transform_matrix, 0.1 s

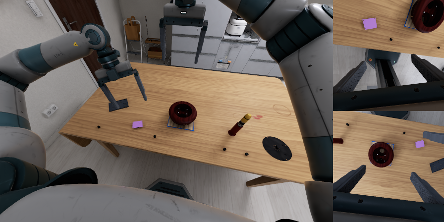R 606 57 1205, 0 0 -100, 0 100 0, 128. L 446 252 1057, -19 -29 -94, 39 -90 20, 128. Base. Camera 131 18 1433, 61 13 -78, 20 -98 0
right matrix: -1.000 0.002 -0.002 0.606 0.002 1.000 0.002 0.057 0.002 0.002 -1.000 1.205; gripper: 0.128
left matrix: 0.901 0.390 -0.188 0.446 0.328 -0.899 -0.291 0.252 -0.282 0.200 -0.938 1.057; gripper: 0.128
base: 0.000 0.000 0.000

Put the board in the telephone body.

right matrix: -1.000 0.002 -0.002 0.606 0.002 1.000 0.002 0.057 0.002 0.002 -1.000 1.204
left matrix: 0.926 0.367 -0.093 0.471 0.353 -0.925 -0.141 0.277 -0.138 0.098 -0.986 1.059
